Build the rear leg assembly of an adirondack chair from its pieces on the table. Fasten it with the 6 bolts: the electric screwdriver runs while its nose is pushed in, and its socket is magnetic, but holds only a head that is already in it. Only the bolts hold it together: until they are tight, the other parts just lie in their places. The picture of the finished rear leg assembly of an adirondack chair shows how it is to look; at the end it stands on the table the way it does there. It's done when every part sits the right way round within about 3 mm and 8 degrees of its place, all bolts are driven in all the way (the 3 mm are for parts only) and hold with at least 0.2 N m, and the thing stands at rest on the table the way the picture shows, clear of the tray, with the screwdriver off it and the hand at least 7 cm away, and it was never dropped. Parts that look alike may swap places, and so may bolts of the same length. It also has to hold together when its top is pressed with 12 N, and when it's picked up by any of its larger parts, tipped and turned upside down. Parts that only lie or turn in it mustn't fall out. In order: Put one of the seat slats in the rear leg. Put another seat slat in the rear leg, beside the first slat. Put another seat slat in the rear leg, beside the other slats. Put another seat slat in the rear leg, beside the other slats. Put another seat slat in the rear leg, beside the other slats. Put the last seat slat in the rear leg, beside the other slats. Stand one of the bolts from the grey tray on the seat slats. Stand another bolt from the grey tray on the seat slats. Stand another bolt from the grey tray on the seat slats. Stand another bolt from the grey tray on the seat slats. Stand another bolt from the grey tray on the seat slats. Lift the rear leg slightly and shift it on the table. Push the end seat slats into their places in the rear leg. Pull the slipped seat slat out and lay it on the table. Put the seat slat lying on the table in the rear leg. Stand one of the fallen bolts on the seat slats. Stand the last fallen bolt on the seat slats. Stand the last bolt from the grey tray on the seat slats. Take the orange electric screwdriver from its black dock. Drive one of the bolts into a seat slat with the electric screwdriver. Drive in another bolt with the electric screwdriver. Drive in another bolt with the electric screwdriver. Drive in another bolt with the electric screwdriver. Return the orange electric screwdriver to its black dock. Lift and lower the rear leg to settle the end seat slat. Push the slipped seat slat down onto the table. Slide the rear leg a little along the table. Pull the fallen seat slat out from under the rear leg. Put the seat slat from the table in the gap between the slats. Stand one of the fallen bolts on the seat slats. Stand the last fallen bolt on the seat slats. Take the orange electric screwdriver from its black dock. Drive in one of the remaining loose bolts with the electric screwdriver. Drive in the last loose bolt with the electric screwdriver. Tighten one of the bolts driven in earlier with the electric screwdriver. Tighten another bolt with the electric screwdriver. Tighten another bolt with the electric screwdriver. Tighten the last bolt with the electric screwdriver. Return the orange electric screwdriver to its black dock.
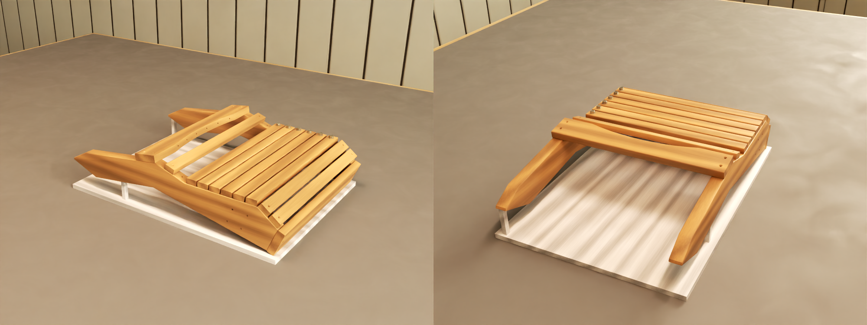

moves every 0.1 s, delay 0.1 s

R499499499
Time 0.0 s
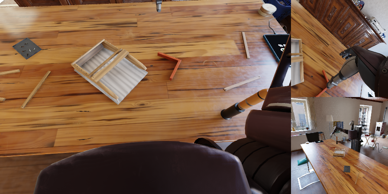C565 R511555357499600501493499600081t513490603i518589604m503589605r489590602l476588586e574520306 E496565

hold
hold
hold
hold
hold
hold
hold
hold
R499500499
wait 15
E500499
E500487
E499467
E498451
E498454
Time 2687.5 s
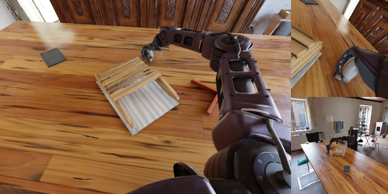C554 R503609392482598489443499582006t515527591i515552591m505537562r492534555l482533550e559553325 E476553

R499501499
R500499499
R499499499
hold
hold
R500499499
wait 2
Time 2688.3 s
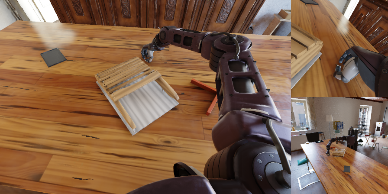C554 R503610392482598489443499582006t515527591i515552591m505537562r492534555l482533550e559554325 E476553

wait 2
R499500499t500502500i500498500
R499501499t500502499i500498499
Rt500505498i500496498m500500498r500500498l500500498
Ri501496498m500500497
Rr500500497l501500498
R500500499t500502499i500498500m500500497l501500498
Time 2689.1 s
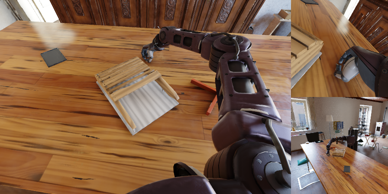C554 R503610392482598489443499582000t515530589i515549590m505537560r492534554l482533548e559554325 E476553

Rm500500497r500500498
R500500499t501502500i500498500r500500498l500500498
Rt500502500m500500497r500500498l500500498
Rt500502500i500498500r500500498
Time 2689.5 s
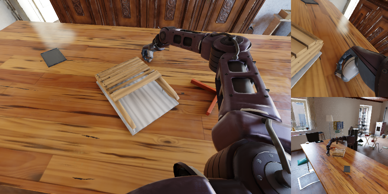C554 R503610392482598489443499582000t515533588i516547590m505537557r492534551l483533546e559554325 E476553

R499501499t500502500i500498500m500500498r500500498l500501498
Rm500500498
Rr499501499
R500500499t500502500l500501500
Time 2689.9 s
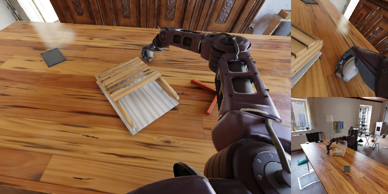C554 R503610393482598489443499582000t515533588i516545590m506537554r492534549l482534544e559554325 E476553

Rm500500501
Rr500501500
hold
hold
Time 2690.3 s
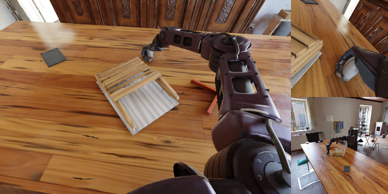C554 R503610393482598489443499582000t515534589i516546590m506537555r492535549l482534544e559554325 E476553

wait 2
R499501499
R499499499
R499495498
R499493498
Rt500501500
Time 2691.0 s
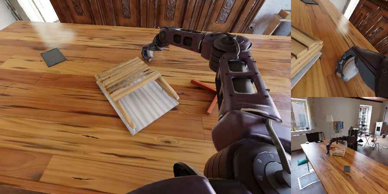C554 R503609392482598489443499582000t515534589i516546590m506537555r492535549l482534544e559554325 E476553

Rm500500501r500500501l500500501
Ri500499500
hold
Rm500500501
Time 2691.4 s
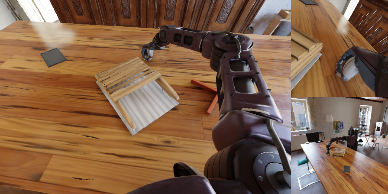C554 R503609392482598489443499582000t515534589i516546591m506537555r492535550l482534545e559553325 E476553

Rl500499501
Rm500500501r500500501
hold
Rm500500501
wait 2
R500498499
hold
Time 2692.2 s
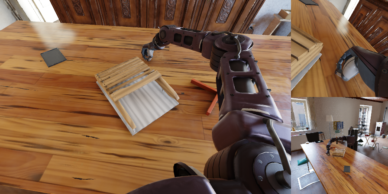C554 R503609392482598489443499582000t515534589i516546591m506537557r492535551l482534546e559553325 E476553

R500496499
R499493499
R499487499
R499480498
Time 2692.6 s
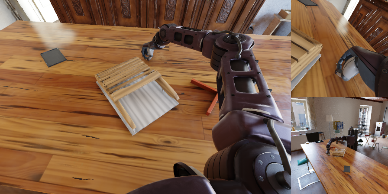C554 R503607392482598489443499582000t515534589i516546591m506537557r492535551l482534546e560553325 E476553

R500472498
R500465499
R499463498
R497465495i500498499
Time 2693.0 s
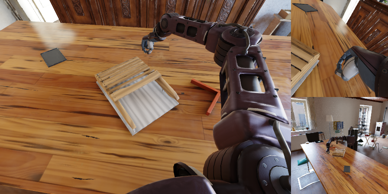C554 R503596392482598489443499582000t515534589i516546591m506537557r492535551l482534546e561548325 E476553

R492470487501500498500e504480497
R485478479503500496500
R477486469504500493500
R471492463505499492500
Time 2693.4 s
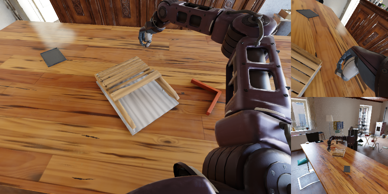C554 R499586387485599492443498582000t515534589i516545591m506537557r492535551l482534546e562541323 E476553

R469496459505499491500
R469498457506499491500
R469498457506500491500e486480500
R469497457505500491500
